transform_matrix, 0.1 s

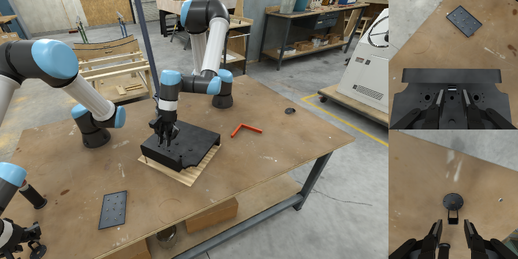R 602 -641 70, -31 -8 -95, 27 -96 -1, 40. L 433 -103 160, 18 -29 -94, -83 -56 2, 31. Camera 1076 -218 724, -72 29 -63, 41 91 -5
right matrix: 0.912 0.269 -0.309 0.602 0.257 -0.963 -0.081 -0.641 -0.320 -0.005 -0.948 0.070; gripper: 0.040
left matrix: 0.532 -0.828 0.176 0.433 -0.776 -0.560 -0.290 -0.103 0.339 0.018 -0.941 0.160; gripper: 0.031

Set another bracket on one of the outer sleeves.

right matrix: 0.913 0.270 -0.308 0.596 0.257 -0.963 -0.083 -0.642 -0.319 -0.003 -0.948 0.053
left matrix: 0.532 -0.828 0.176 0.433 -0.776 -0.560 -0.290 -0.103 0.338 0.018 -0.941 0.160
